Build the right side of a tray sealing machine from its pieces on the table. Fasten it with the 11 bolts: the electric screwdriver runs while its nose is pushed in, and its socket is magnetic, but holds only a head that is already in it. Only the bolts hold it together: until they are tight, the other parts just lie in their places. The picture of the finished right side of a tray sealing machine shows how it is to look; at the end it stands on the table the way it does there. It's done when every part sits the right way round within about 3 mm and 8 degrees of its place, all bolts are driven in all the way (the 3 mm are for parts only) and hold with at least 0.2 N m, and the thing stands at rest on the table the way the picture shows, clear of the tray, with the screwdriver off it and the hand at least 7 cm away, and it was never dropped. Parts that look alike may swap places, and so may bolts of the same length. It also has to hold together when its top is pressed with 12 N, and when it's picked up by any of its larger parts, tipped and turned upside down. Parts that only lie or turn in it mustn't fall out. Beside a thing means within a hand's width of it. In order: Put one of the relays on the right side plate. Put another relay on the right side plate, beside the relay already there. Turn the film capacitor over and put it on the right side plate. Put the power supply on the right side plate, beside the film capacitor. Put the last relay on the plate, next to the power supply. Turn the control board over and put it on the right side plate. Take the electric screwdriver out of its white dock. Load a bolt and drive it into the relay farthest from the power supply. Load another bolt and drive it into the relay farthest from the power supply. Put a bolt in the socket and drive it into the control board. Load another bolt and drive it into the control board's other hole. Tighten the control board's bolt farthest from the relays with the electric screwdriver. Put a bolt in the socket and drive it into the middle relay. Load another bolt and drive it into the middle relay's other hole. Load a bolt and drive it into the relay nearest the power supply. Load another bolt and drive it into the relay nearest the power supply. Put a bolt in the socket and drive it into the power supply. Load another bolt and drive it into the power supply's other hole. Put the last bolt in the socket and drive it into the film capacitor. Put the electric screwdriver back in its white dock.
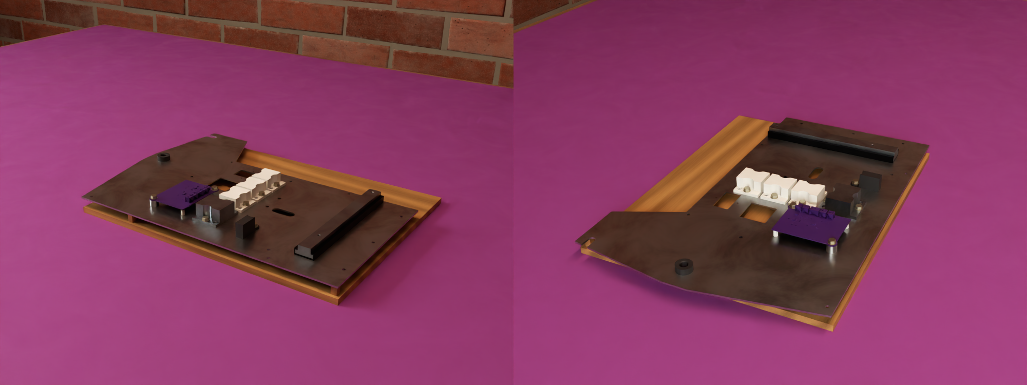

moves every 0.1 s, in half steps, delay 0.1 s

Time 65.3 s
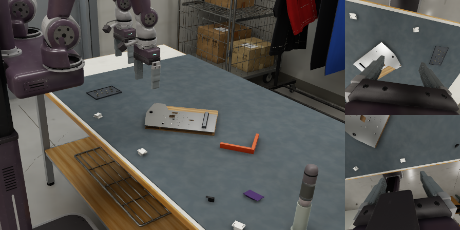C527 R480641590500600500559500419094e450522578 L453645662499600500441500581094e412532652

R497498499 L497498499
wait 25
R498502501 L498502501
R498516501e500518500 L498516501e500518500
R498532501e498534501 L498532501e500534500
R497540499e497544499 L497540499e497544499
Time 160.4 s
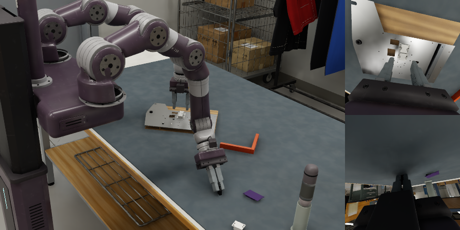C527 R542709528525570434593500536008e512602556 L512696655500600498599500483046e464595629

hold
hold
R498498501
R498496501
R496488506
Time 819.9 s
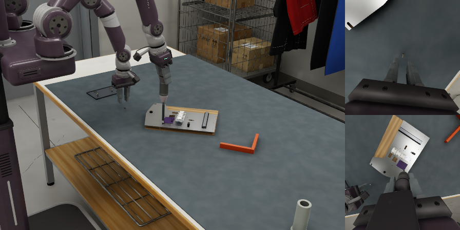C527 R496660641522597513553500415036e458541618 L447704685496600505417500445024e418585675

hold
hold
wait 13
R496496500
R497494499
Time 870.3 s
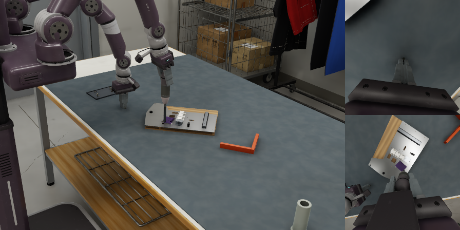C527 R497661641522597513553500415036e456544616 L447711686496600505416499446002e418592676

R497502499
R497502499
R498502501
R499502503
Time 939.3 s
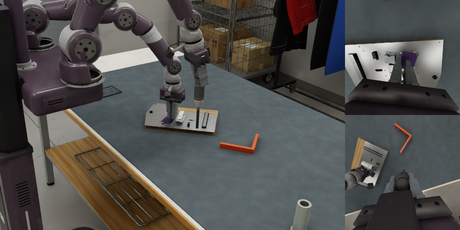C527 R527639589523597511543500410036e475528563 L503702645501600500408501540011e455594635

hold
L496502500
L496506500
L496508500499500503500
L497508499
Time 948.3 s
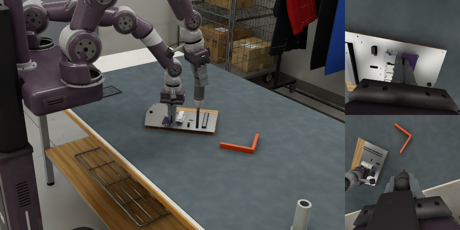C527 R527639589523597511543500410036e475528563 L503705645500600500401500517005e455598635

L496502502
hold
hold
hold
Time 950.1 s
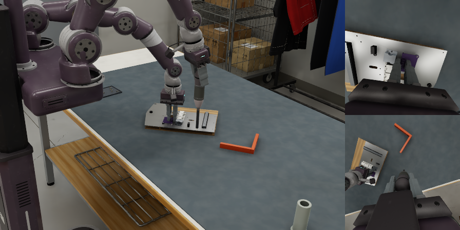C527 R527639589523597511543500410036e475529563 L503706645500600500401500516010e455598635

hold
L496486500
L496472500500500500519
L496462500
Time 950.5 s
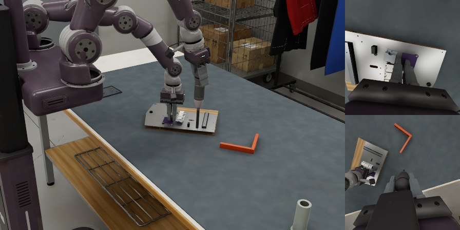C527 R527639589523597511543500410036e475528563 L503704645500600500401500516010e455597635

L496460500500500500522
L498466501
L498476501
L498486501
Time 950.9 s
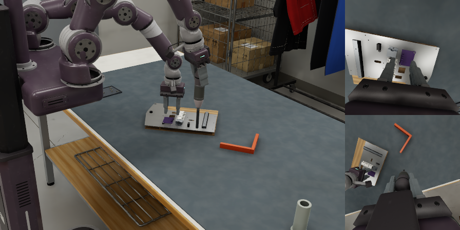C527 R527639588523597511543500410036e475528563 L503696645500600500401500516040e455588635

hold
hold
hold
hold
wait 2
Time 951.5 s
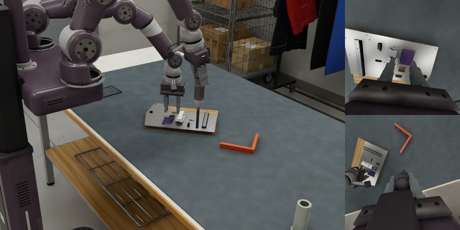C527 R527639589523597511543500410036e475528563 L503696645500600500401500516040e455588635

hold
hold
hold
hold
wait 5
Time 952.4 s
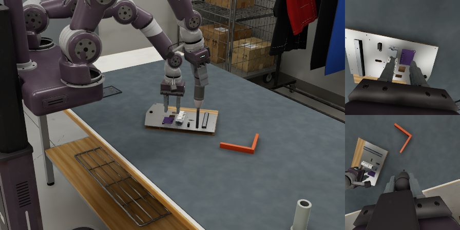C527 R527639589523597511543500410036e475528563 L503696645500600500401500516040e455588635

hold
hold
hold
hold
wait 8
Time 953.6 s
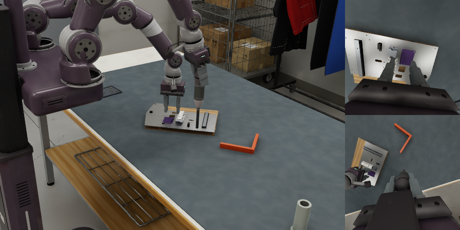C527 R527639589523597511543500410036e475528563 L503696645500600500401500516040e455588635

hold
hold
hold
hold
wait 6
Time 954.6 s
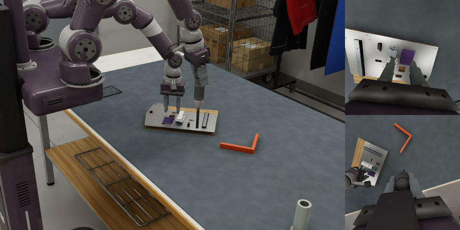C527 R527639589523597511543500410036e475528563 L503696645500600500401500516040e455588635

hold
hold
hold
hold
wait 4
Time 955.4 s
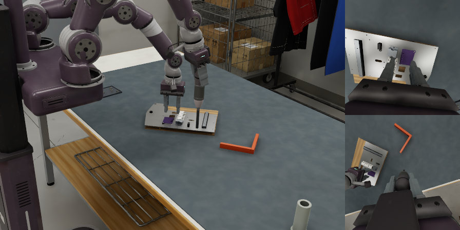C527 R527639589523597511543500410036e475528563 L503696645500600500401500516040e455588635

hold
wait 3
R495498503 L493498503500500500503
R493506510500496500500 L480498514500496500500
R492516521500494500500 L463498526502492499495
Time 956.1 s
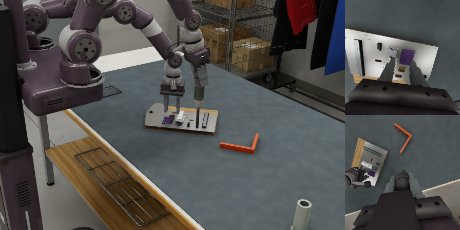C527 R527639589523597511543500410036e475529564 L502696645500600500401500516043e455587636

R489526534500490500500 L444500541502486499500
R487534539499488498500 L426500554500482500491
R490532535499490498500 L415500559501480502500
R491526528500490500500 L410500559503478503497
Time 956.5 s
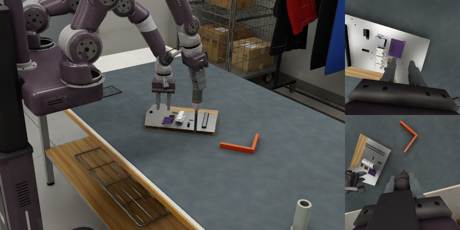C527 R526646595523597512549500413036e478533568 L491696653500600500400500506034e452582641

R491516519500492500500 L413502560503478501500
R492506512 L416502561503478501500
L416502563503478503500
L415502563503478503495
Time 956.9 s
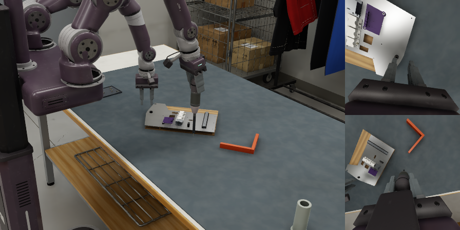C527 R525651600522597513554499416036e480536572 L471697668499600502401499488031e444576655

R497496499 L416502561503478501500
L422502556504480500500
L432504549503484501500e470498545
Re503502501 L446502540503486501500
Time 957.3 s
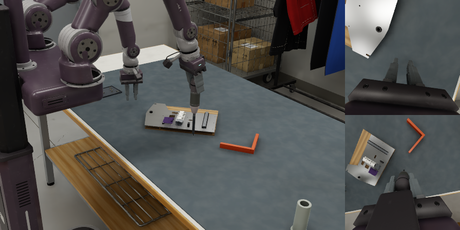C527 R525651600522597513554499416036e480536573 L453698681499600504404500473026e435574666

L464502527503490501500
L478500514501494502503
L493496508
L496498502503500501495
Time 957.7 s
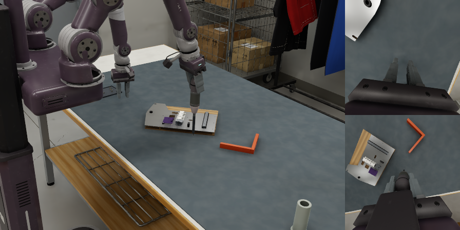C527 R525650600522597513554499416036e480536572 L446698686498600504406499466029e432574669

hold
L500498500500500500500
hold
hold
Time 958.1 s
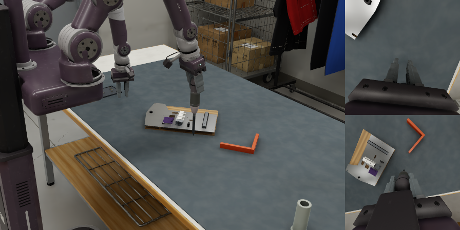C527 R525651600522597513554499416036e480536572 L447698686498600505406499466023e432574669

hold
hold
hold
hold
B500501500
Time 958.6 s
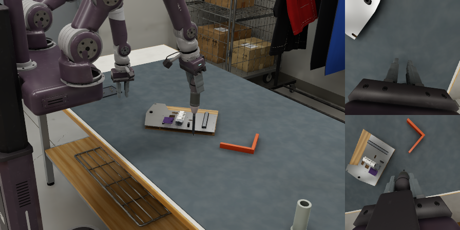C527 R525651600522597513554499416036e480536572 L447698686498600505406499466023e432574669

B500509500
B501522500
R494494505 B501535499
B501547499
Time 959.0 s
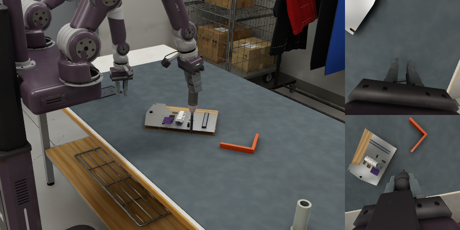C527 R522651604522597514554500416036e477536576 L444698690497600505406499466023e429574673

B501555500
B501559500
B501558499
B502554499
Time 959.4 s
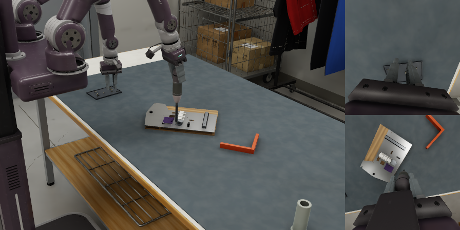C527 R507650625523597513553499416036e464536595 L429698711498600504406499466023e416574691

B501545499
B501534500
B501522500
hold
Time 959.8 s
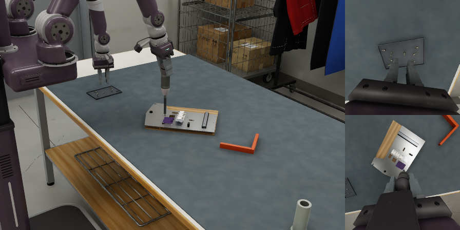C527 R496650640523597513553499415036e453536611 L419698726498600504406499467023e405574708

hold
hold
hold
hold
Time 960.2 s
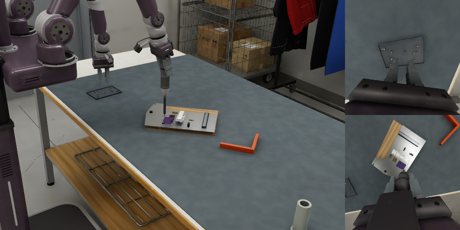C527 R497651640522597513553500415036e452536612 L419698726497600505406499467023e404574709

hold
hold
hold
hold
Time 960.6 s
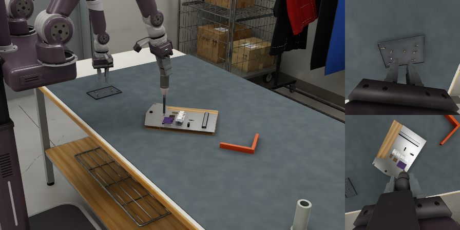C527 R496651640523597513553499415036e451536612 L418698727498600504406499467023e404574709

hold
hold
hold
hold
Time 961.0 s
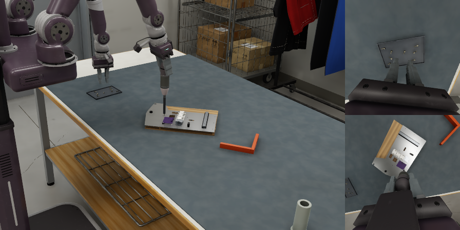C527 R496651640522597513553499415036e452536612 L419698727498600505406499467023e404574709

hold
hold
hold
hold
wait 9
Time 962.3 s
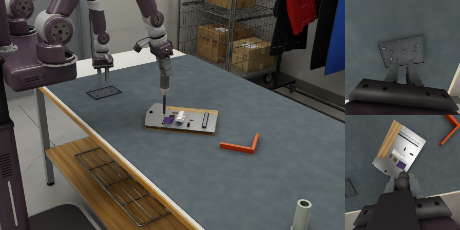C527 R496651640522597513553499415036e452536612 L419698727498600505406499467023e404574709

hold
hold
hold
hold
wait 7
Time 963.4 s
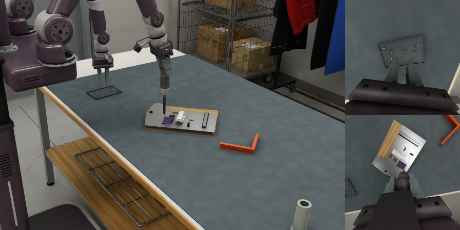C527 R496651640522597513553499415036e452536612 L419698727498600505406499467023e404574709

hold
hold
hold
hold
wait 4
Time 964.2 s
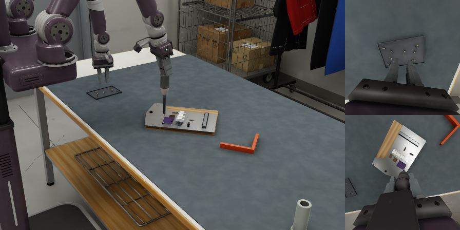C527 R496651640522597513553499415036e452536612 L419698727498600505406499467023e404574709

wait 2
R497498499 L497500499
R496506500 L497508499
R494514501 L496518500
R493518503 L494526501
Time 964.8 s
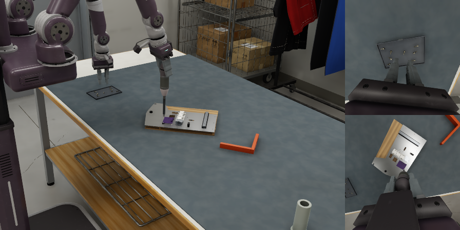C527 R496652640522597513553499415036e452537613 L418700727498600505406499467023e404575710

R493520503 L494528501
R494516501 L496520500
R497508499 L497512499
R497502499 L497506499
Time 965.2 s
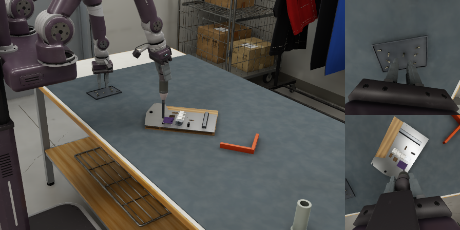C527 R495657641522597513553499415036e454540615 L418705727497600504406499467023e404580711

hold
hold
R499496498
hold
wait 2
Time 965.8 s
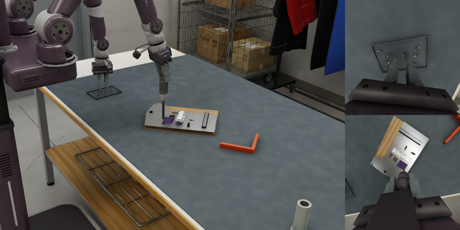C527 R495657641522597513553499415036e454541615 L418706727498600505406499467023e404581711

hold
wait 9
R497502497
R497508497
R497506499
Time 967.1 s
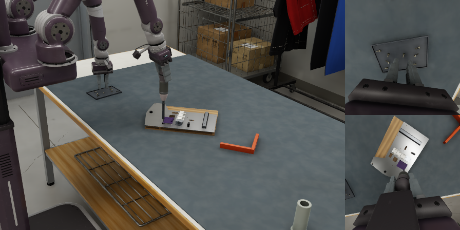C527 R495658641522597513553499415036e454541615 L418706727498600505406499467023e404581711

R499500498
R497500499
R497500499
hold
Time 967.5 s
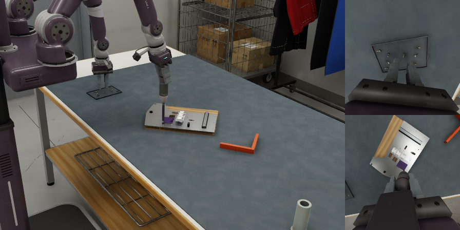C527 R495660641522597513553500415036e455542616 L418706727498600505406499467023e404581711

hold
hold
hold
hold
hold
hold
hold
R497496499
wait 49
R497500499
R497502499
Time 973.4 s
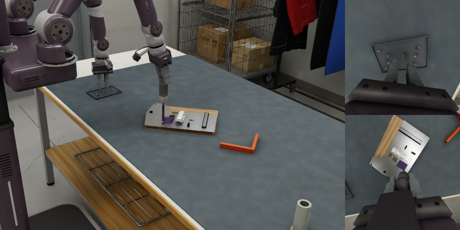C527 R495660641522597513553499415036e455542616 L418706727498600505406499467023e404581711

R497502499
R497502499
R497506499
R498508501
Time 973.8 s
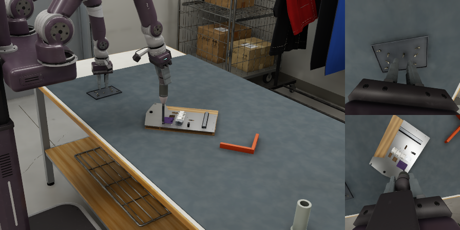C527 R495660641523597513553499415036e456543616 L417706727498600505406499467023e404581711

R498508501
R498508501
hold
R499506498
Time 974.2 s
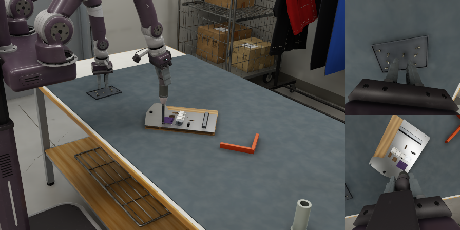C527 R495661641522597513553499415036e456544616 L417706727498600505406499467023e404582711

hold
hold
R498504496
hold
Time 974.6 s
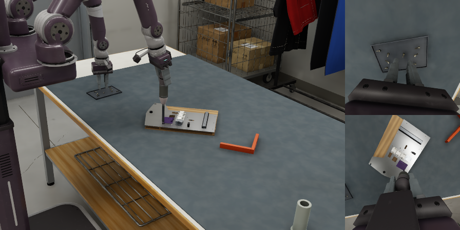C527 R495661641522597513553499415036e456544616 L417706727498600505406499467023e404582711

R497504497
hold
R497504499
hold
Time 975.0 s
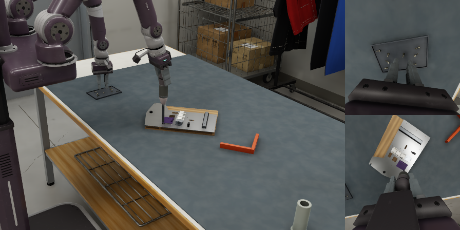C527 R495661641523596513553499415036e456544616 L417706727498600505406499467023e404582711

hold
hold
hold
hold
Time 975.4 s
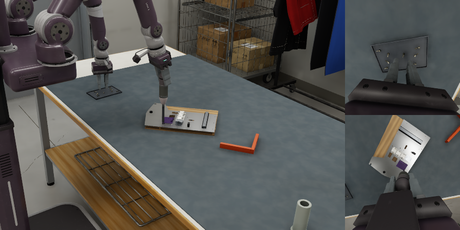C527 R495661641523597513553499415036e456544616 L417706727498600505406499467023e404582711

R500504500
hold
R497504499
hold
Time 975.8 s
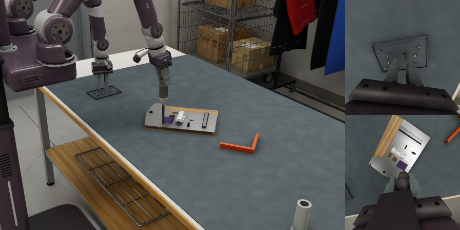C527 R495662641522597513553499415036e456544616 L417706727498600505406499467023e404582711

hold
hold
hold
hold
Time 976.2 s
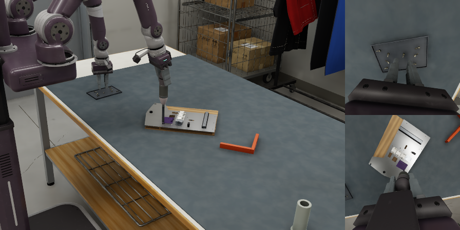C527 R495662641522597513553499415036e456544616 L417706727498600505406499467023e404582711

hold
hold
hold
hold
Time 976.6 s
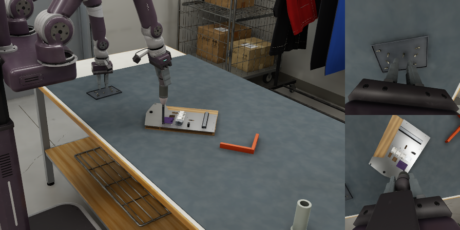C527 R495662641523597513553499415036e456544616 L417706727498600505406499467023e404581711

hold
hold
hold
hold
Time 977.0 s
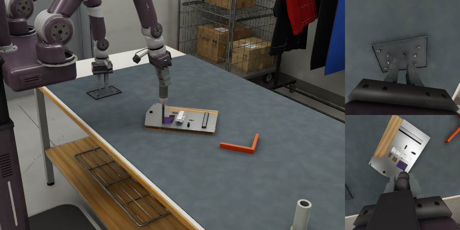C527 R495662641522597513553499415036e456544616 L417706727498600505406499467023e404581711

hold
hold
hold
hold
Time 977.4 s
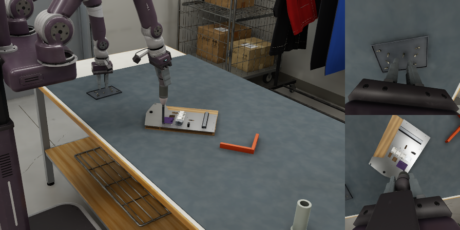C527 R495662641522597513553499415036e456544616 L417706727498600505406499467023e404581711

hold
hold
hold
hold
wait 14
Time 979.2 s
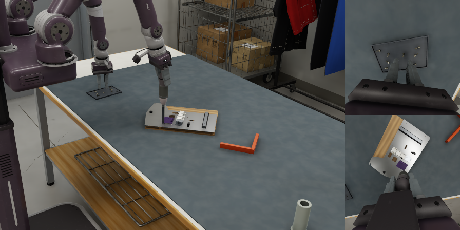C527 R495662641523597513553499415036e456544616 L417706727498600505406499467023e404581711

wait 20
R497500499
R497490499
R497480499
R497474499
R496468500
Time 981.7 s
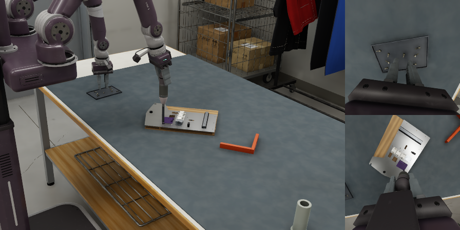C527 R495659641522597513553499415036e455542615 L418706727498600505406499467023e404581711

R497462499
R497462499
R500470500
R497482499
